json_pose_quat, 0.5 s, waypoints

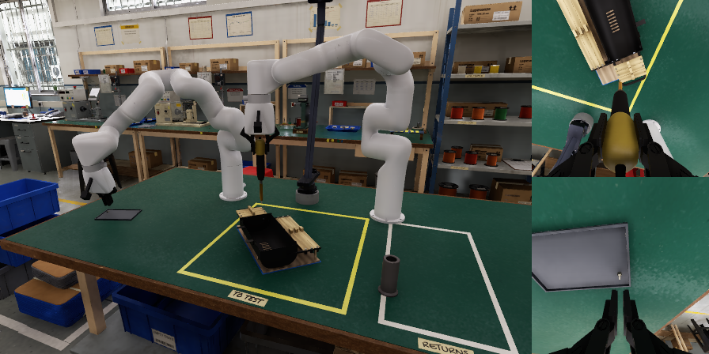R 391 -730 57, -25 -5 -97, 21 -98 0, 7. L 276 -96 291, 1 0 -100, 34 -94 0, 34. Camera 1280 342 530, -88 -37 -30, -38 92 -2
{"right": {"position": [0.391, -0.730, 0.057], "rotation": [0.011, 0.986, 0.104, -0.128], "gripper": 0.007}, "left": {"position": [0.276, -0.096, 0.291], "rotation": [0.000, 0.985, 0.173, 0.005], "gripper": 0.034}}

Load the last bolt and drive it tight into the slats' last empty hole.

{"right": {"position": [0.392, -0.727, 0.038], "rotation": [0.017, 0.985, 0.112, -0.128], "gripper": 0.009}, "left": {"position": [0.277, -0.098, 0.278], "gripper": 0.000}}
